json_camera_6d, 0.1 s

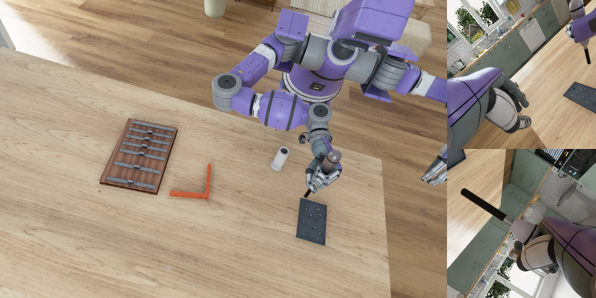R 229 103 762, -65 63 -42, 75 62 -23, 0, tips 35 62 104, 20 36 70, 5 35 70, -9 32 65. L 567 73 795, -23 67 70, 54 -51 67, 15, tips 15 -32 125, 24 -62 126, 7 -62 125, -10 -40 66. Base. Camera 902, 13 -58 -81
{"right": {"position": [0.229, 0.103, 0.762], "rotation": [-0.116, 0.464, 0.878, 0.750, 0.621, -0.229], "gripper": 0.000, "thumb": [0.035, 0.062, 0.104], "index": [0.020, 0.036, 0.070], "middle": [0.005, 0.035, 0.070], "ring": [-0.009, 0.032, 0.065]}, "left": {"position": [0.567, 0.073, 0.795], "rotation": [-0.811, -0.531, 0.246, 0.539, -0.513, 0.668], "gripper": 0.015, "thumb": [0.015, -0.032, 0.125], "index": [0.024, -0.062, 0.126], "middle": [0.007, -0.062, 0.125], "ring": [-0.010, -0.040, 0.066]}, "base": [0.000, 0.000, 0.000]}

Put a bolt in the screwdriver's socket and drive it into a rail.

{"right": {"position": [0.229, 0.102, 0.762], "rotation": [-0.112, 0.461, 0.880, 0.751, 0.620, -0.229], "gripper": 0.000, "thumb": [0.034, 0.065, 0.102], "index": [0.021, 0.047, 0.059], "middle": [0.005, 0.042, 0.055], "ring": [-0.009, 0.041, 0.050]}, "left": {"position": [0.567, 0.072, 0.795], "rotation": [-0.811, -0.531, 0.247, 0.539, -0.513, 0.669], "gripper": 0.015, "thumb": [0.015, -0.031, 0.124], "index": [0.024, -0.061, 0.126], "middle": [0.007, -0.062, 0.125], "ring": [-0.010, -0.040, 0.066]}, "base": [0.026, 0.013, 0.000]}
